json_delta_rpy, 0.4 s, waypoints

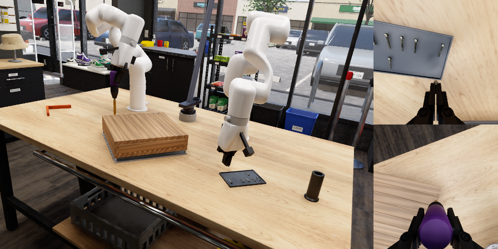R 426 -152 274, 36 -12 -93, -35 -94 -1, 36. L 449 433 72, -1 -10 -100, 86 -51 4, 2. Camera 1324 738 522, -82 -46 -34, -51 85 9

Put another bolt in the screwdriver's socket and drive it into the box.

{"right": {"position": {"x": -0.4, "y": -1.0, "z": -6.0}, "rotation": {"roll": 0.1, "pitch": -0.5, "yaw": 0.0}, "grip": 0.01}, "left": {"position": {"x": -14.3, "y": -18.9, "z": 22.0}, "rotation": {"roll": -8.7, "pitch": 6.3, "yaw": 26.0}, "grip": 0.00}}
